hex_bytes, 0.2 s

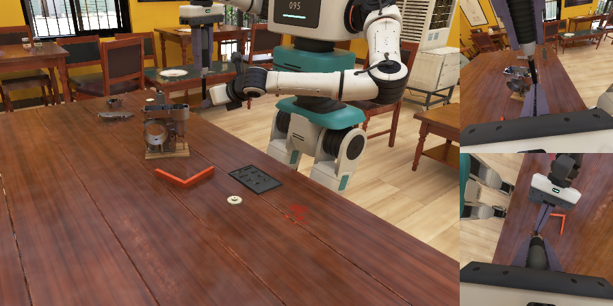R -78 230 1059, 0 100 1, -66 1 -75, 30. L -70 349 1049, -52 46 72, 81 0 59, 3. Base. Camera 553, 0 44 90, 100 -1 0

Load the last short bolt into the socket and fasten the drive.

800800800800800800FF27FB7FB8047E97FE80ADC4800800800
